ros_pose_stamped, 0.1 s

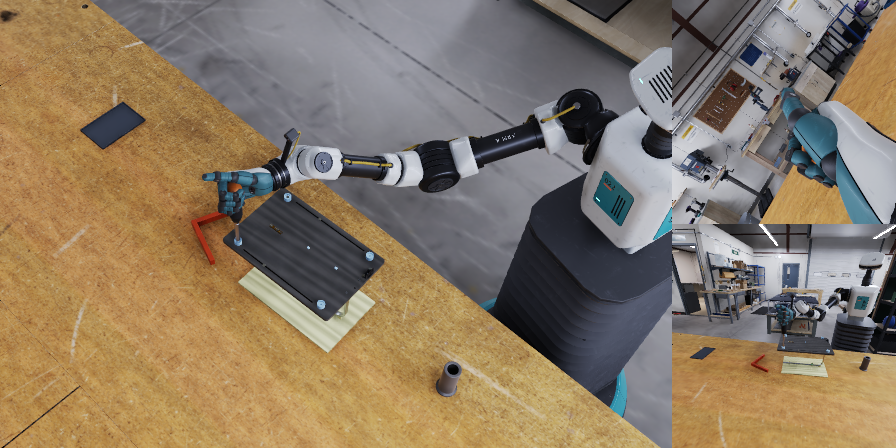R 804 -377 376, 72 69 9, 69 -72 5, 0, tips 54 100 78, 22 32 65, 5 28 62, -11 29 66, -28 37 70. Base. Camera 1193 520 1703, -35 -47 -81, -84 54 5
pose: {position: {x: 0.8039, y: -0.3773, z: 0.3759}, orientation: {x: -0.621, y: -0.267, z: -0.690, w: 0.257}}
gripper: {position: 0.0000}
thumb: {thumb_x: 0.0545, thumb_y: 0.1001, thumb_z: 0.0780}
index: {index_x: 0.0220, index_y: 0.0316, index_z: 0.0650}
middle: {middle_x: 0.0048, middle_y: 0.0284, middle_z: 0.0624}
ring: {ring_x: -0.0109, ring_y: 0.0295, ring_z: 0.0656}
little: {little_x: -0.0277, little_y: 0.0372, little_z: 0.0701}
base: {forward: 0.0000, left: 0.0000, turn_left: 0.000}

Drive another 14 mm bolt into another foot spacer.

pose: {position: {x: 0.8027, y: -0.3769, z: 0.3756}, orientation: {x: -0.620, y: -0.266, z: -0.691, w: 0.258}}
thumb: {thumb_x: 0.0542, thumb_y: 0.1003, thumb_z: 0.0781}
index: {index_x: 0.0216, index_y: 0.0350, index_z: 0.0616}
middle: {middle_x: 0.0048, middle_y: 0.0330, middle_z: 0.0581}
ring: {ring_x: -0.0113, ring_y: 0.0321, ring_z: 0.0613}
little: {little_x: -0.0277, little_y: 0.0373, little_z: 0.0681}
base: {forward: 0.0001, left: 0.0000, turn_left: 0.000}
